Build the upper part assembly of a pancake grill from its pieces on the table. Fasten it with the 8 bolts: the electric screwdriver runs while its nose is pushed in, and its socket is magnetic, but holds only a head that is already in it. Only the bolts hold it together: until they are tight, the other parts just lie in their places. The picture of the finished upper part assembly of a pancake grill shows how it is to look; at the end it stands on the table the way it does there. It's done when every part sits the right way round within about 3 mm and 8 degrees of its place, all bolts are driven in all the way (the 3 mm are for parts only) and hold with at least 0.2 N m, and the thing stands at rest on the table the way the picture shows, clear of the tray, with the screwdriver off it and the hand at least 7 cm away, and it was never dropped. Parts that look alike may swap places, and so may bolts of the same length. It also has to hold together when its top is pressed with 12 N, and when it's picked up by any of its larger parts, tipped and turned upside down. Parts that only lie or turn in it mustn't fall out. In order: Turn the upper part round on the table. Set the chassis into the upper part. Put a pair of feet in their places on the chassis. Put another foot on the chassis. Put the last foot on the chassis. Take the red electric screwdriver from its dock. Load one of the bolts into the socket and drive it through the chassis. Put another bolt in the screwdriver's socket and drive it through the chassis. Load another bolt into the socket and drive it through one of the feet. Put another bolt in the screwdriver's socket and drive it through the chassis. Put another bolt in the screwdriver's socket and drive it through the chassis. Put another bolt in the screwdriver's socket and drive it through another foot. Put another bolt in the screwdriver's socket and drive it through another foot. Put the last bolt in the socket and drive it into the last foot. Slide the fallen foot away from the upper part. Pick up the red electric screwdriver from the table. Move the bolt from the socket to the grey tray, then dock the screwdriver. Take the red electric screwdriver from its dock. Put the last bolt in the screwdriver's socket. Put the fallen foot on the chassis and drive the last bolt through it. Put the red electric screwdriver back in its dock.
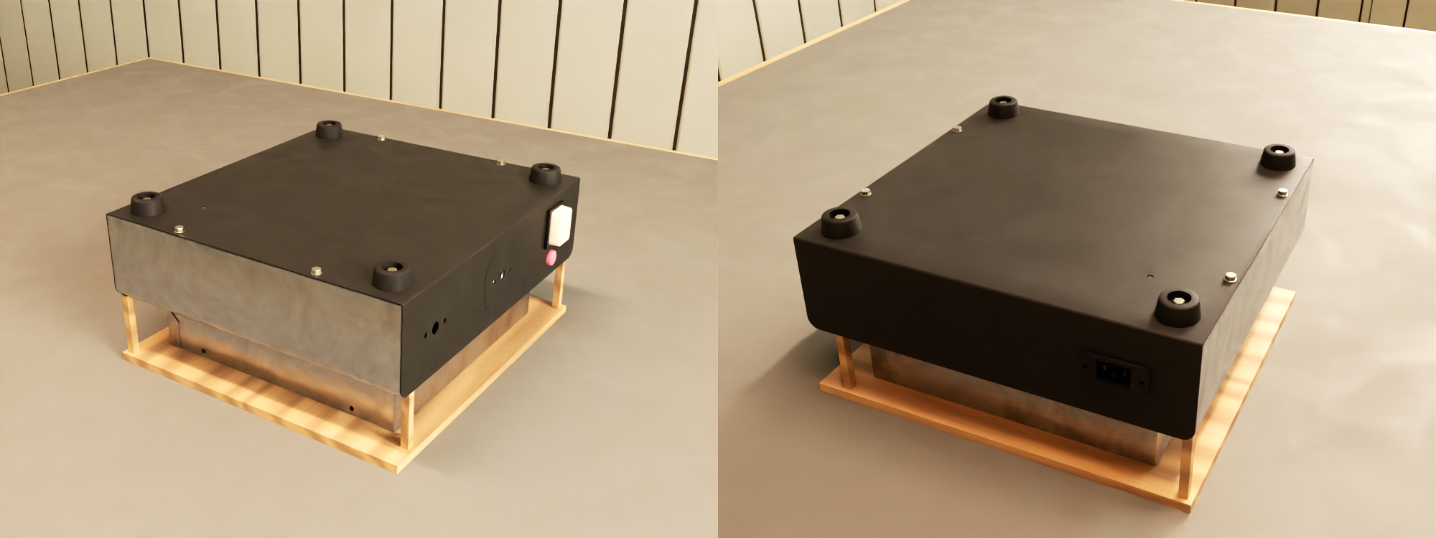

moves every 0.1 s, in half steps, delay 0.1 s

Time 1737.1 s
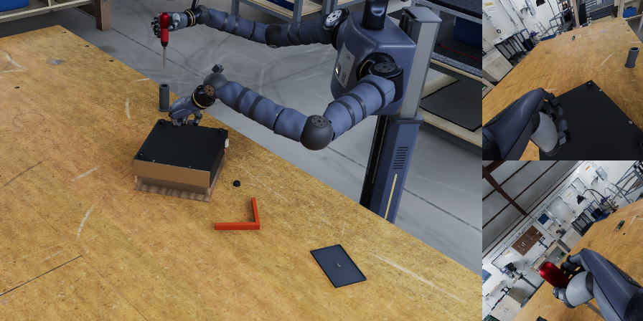C533 R443707768491505401401493509022t516527624i521566624m504563625r487563622l472563609e547730825 L472740657506596527598500481002t517465606i518440608m506457574r490460566l479461560e563708602

R498556506
R502544501
R502528501e504508499
R502512501
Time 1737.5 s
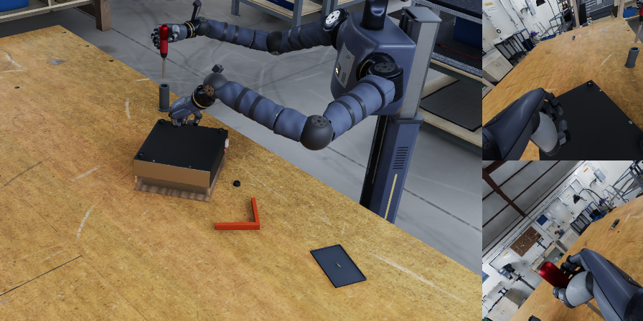C533 R443718769490504401401492510022t516527624i521566624m504563625r487563622l472563609e549736822 L472740657506596527598500481002t517465606i518440608m506457574r490460566l479461560e563708602

hold
hold
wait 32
Ri500481493
hold
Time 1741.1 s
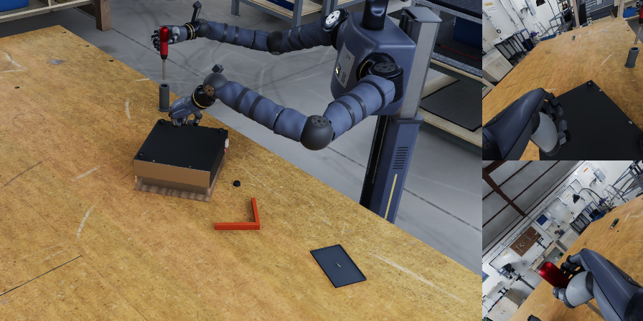C533 R443719769490504401401492510022t516527624i521566624m504563625r487563622l472563609e550736823 L472740657506596527598500481002t517465606i518440608m506457574r490460566l479461560e563708602

hold
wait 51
Rt504534486i498481493
hold
hold
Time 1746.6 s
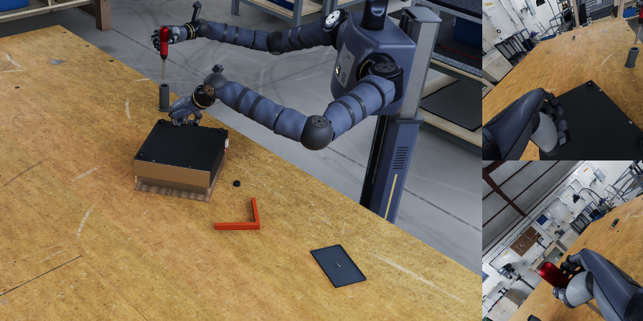C533 R443719769490505401401492510022t516527624i522566624m504563625r488563622l472563609e550736823 L472740657506596527598500481002t517465606i518440608m506457574r490460566l479461560e563708602

Ri500480493
hold
hold
Rt503533487
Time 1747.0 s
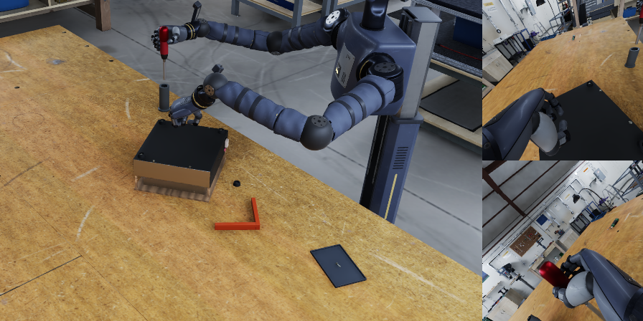C533 R443719769490505401401492510022t516527624i521566625m504563625r488562622l472563609e550736823 L472740657506596527598500481002t517465606i518440608m506457574r490460566l479461560e563708602

R500500500
R500504500501500498500
R500508500
R502514501502500499500
R502522501t502534487
